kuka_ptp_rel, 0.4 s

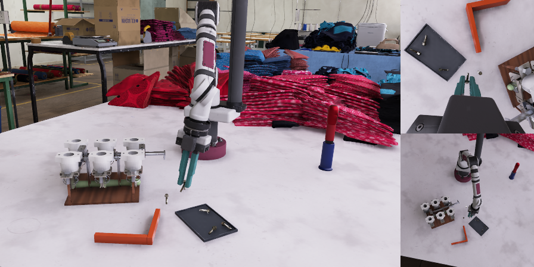R joints -24 39 99 -29 47 21, 412 132 75, 11 -15 -98, 4 -99 16, 11. Camera 1215 547 495, -87 -40 -30, -43 90 3

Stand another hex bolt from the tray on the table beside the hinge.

PTP_REL {A1 5.92, A2 10.28, A3 -16.85, A4 -0.76, A5 29.75, A6 -35.46}
GRIP(0.0)
